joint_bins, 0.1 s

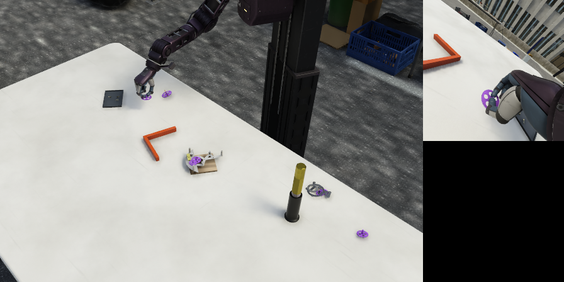R joints 18 23 -38 90 24 -47 18, 497 -54 65, 5 18 -98, 93 35 11, 0, tips 14 31 90, 16 46 92, 5 37 59, -8 34 52, -18 33 47. Torso joints 770. Base. Camera 730 1447 1164, -24 -71 -66, -95 32 1

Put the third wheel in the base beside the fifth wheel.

124 126 132 133 118 124 135 0 128 128 128 128 128 128 128 128 128 128 128 128 128 128 128 128 128 128 128
